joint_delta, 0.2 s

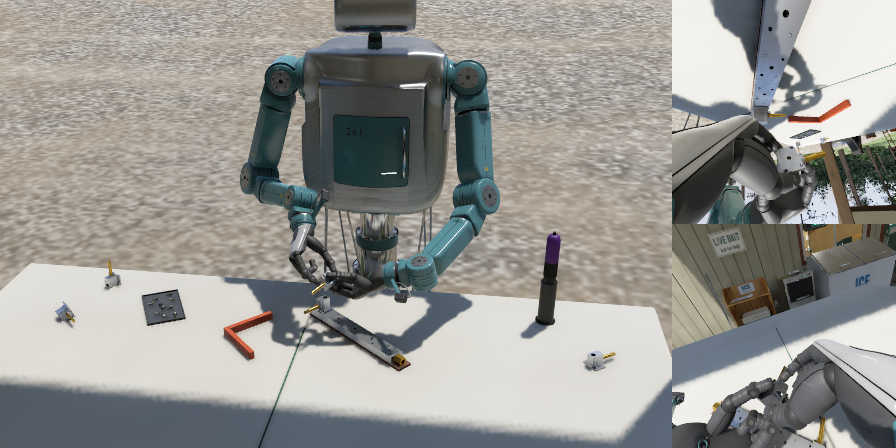R joints 4 19 -33 116 -7 -52 99, 455 -66 912, 37 71 -60, 83 -54 -13, 24, tips 15 20 124, 15 74 125, 7 44 74. L joints 31 11 -41 60 109 -62 110, 460 -55 904, 25 -90 35, 41 43 81, 7, tips 16 -31 123, 16 -62 124, 6 -45 63. Torso joints 378. Base. Camera 2077 272 1841, -89 -17 -43, -18 98 -2

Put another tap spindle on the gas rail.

R501500500500501499500497t501503500i500497500m500500500 L500500500500500500500493t500492498i501509498m500500500
